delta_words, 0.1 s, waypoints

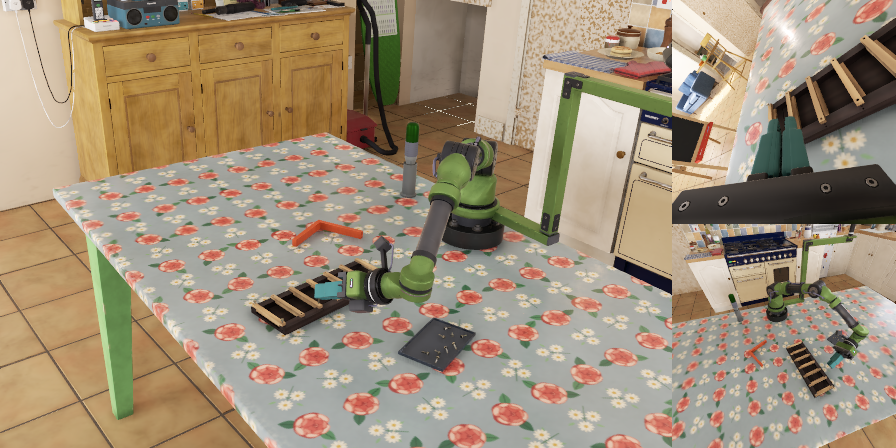R -12 734 1213, -77 39 49, 63 53 57, 6. Camera 814, 1 43 90, 100 -2 0

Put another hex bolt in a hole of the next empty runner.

R left 22 down 6 away 3 tipaway 20 ccw 7 tipright 4 close 6
